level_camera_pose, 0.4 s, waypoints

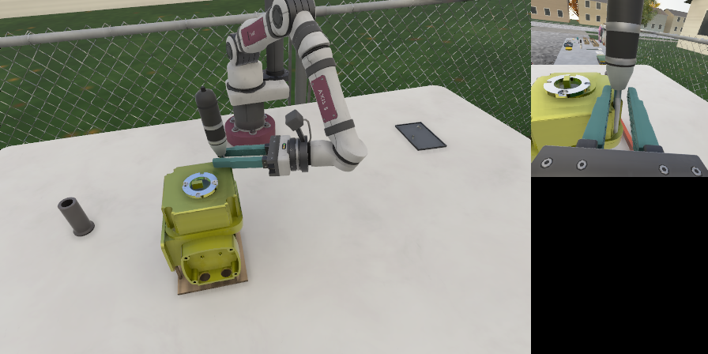R -101 355 473, -99 9 11, 10 -2 99, 22. Camera 561, -2 65 76, 100 4 0
R475589368401509511510498599022

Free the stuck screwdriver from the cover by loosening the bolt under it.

R474589368404509528528497596022
